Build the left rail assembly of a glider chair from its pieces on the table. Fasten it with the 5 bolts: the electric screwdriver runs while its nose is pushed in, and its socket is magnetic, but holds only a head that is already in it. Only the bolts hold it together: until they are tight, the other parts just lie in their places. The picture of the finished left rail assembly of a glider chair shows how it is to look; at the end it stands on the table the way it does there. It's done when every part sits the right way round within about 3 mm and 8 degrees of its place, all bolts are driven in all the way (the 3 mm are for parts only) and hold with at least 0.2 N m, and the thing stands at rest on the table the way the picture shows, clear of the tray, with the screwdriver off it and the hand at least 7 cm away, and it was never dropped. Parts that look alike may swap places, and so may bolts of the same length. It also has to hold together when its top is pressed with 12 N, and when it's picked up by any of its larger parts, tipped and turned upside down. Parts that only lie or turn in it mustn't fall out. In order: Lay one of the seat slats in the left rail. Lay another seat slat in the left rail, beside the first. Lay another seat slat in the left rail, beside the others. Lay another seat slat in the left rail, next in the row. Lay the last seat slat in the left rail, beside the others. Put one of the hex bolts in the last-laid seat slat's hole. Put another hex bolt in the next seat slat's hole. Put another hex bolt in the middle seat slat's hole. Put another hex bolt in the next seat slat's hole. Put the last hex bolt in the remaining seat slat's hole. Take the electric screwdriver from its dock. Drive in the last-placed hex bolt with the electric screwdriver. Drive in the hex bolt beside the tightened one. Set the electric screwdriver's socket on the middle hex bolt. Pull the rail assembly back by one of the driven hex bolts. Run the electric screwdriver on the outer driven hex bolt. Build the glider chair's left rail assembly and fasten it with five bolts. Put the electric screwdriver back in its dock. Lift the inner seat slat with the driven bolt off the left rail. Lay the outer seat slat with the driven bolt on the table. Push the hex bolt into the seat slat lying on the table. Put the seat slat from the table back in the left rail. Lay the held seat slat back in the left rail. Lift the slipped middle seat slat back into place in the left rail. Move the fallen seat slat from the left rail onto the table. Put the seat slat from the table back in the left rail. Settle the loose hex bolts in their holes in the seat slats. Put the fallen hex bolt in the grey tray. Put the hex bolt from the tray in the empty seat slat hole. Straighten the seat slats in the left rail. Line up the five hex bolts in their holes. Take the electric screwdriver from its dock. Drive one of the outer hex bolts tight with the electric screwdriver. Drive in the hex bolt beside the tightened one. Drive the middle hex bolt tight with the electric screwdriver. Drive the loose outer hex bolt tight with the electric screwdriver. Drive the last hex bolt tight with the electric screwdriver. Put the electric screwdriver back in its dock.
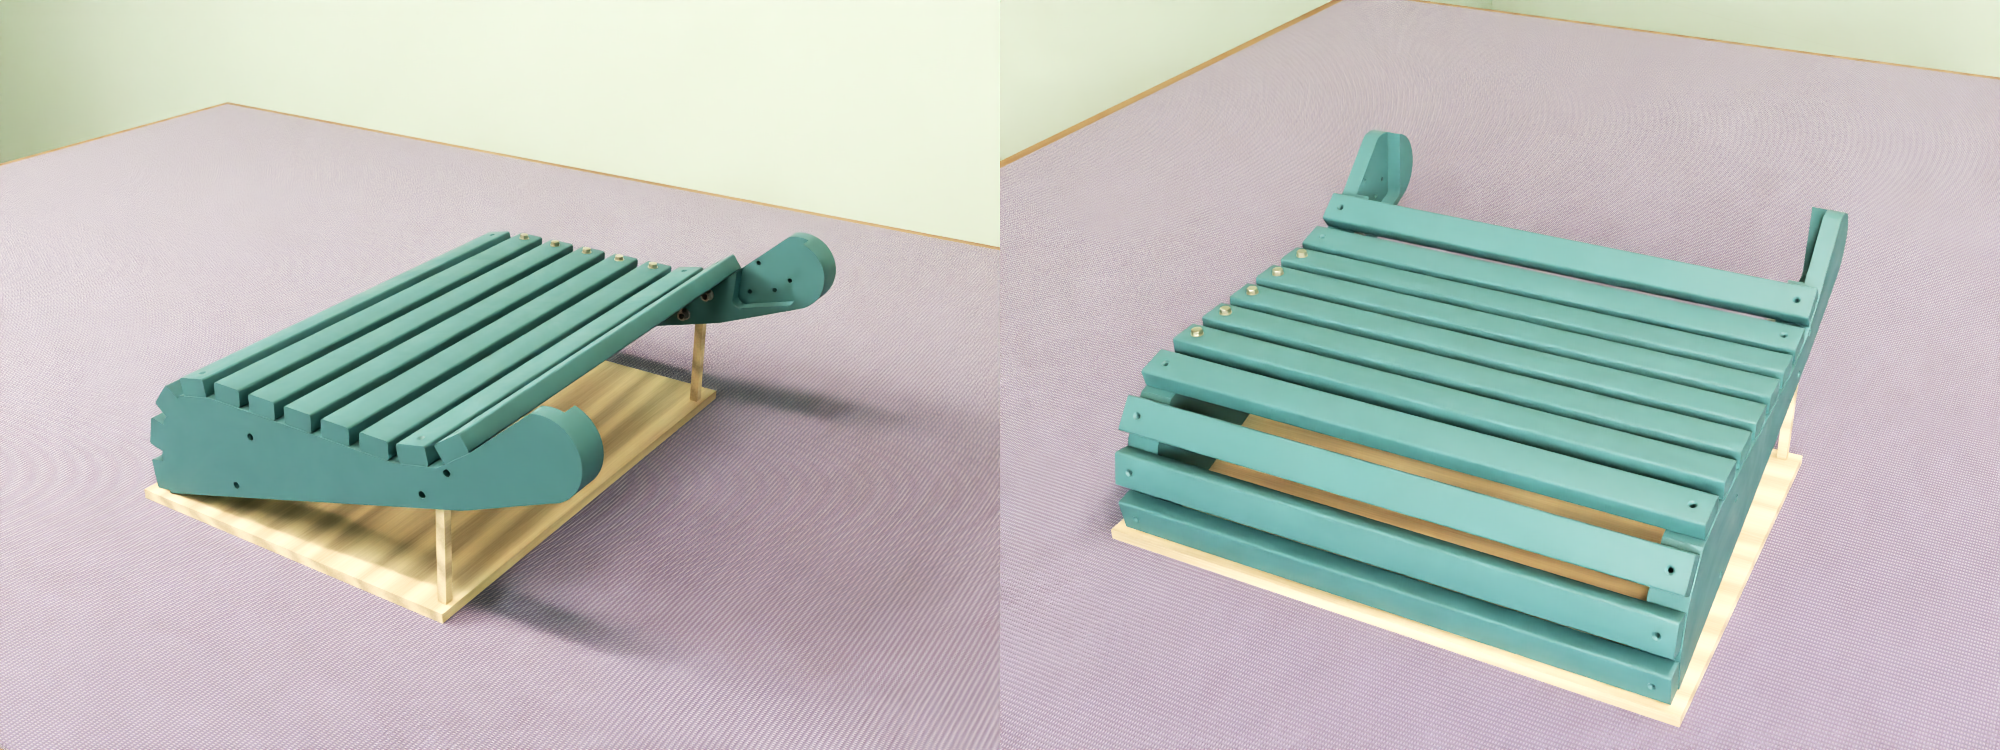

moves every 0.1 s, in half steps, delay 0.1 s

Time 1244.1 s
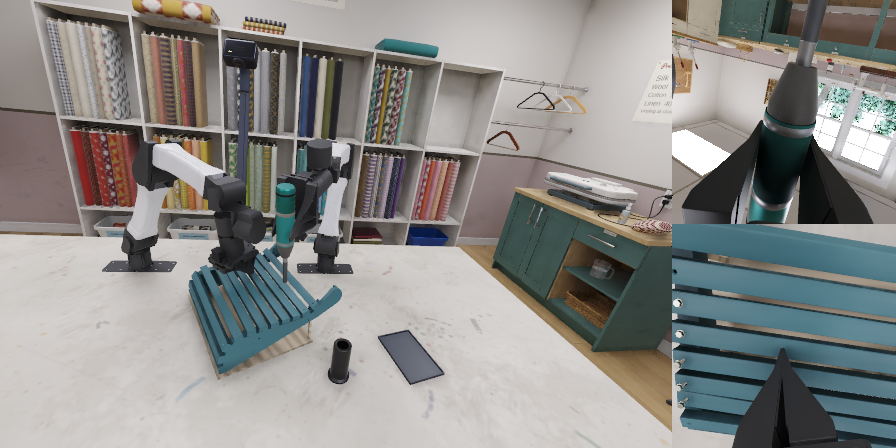C522 R449612434511599513581499441000 L473562391463520409593497462037

hold
hold
R479534492498502514500
R484526491497502512500
R490510493498504506500
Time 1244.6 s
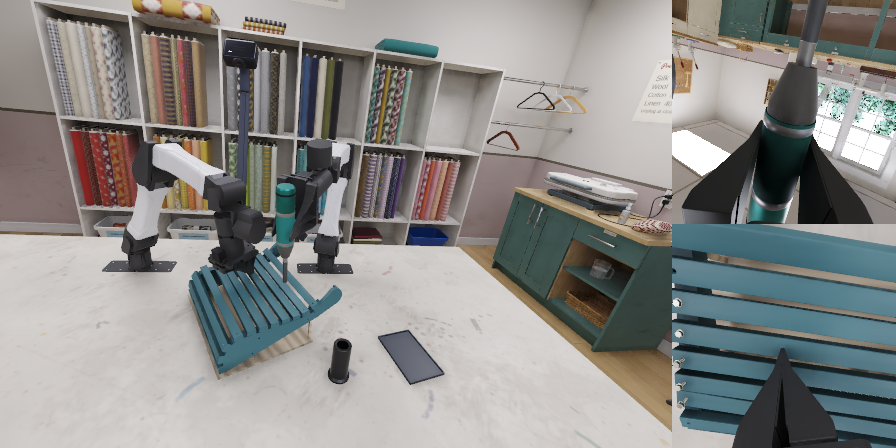C522 R449612434511599513581499441000 L473562391463520409593497462037

R501488496499504498500
R508478500502502494500
R510484507503500497500
R514490515504498499500
R521492521506496500500
